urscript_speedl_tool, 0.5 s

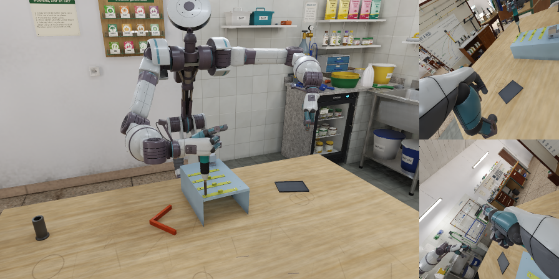R 30 392 1015, 61 4 79, 79 1 -62, 0, tips 84 118 98, 32 47 78, 6 48 82. L 494 478 1381, 0 100 0, 18 0 98, 39, tips 22 -18 143, 22 -99 144, 8 -55 93. Base. Camera 752, 0 37 93, 100 1 0

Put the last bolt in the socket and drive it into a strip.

speedl(in_tool([-0.009, 0.000, 0.001, 0.00, 0.00, 0.00]), a=5) # right
rq_move(255) # right
set_thumb([0.000, 0.000, 0.000]) # right
set_index([0.000, 0.000, 0.000]) # right
set_middle([0.000, 0.000, 0.000]) # right
speedl(in_tool([0.000, 0.000, 0.000, 0.00, 0.00, 0.00]), a=5) # left
rq_move(173) # left
set_thumb([0.000, 0.000, 0.000]) # left
set_index([0.000, 0.000, 0.000]) # left
set_middle([0.000, 0.000, 0.000]) # left
set_base([0.000, 0.000, 0.000])
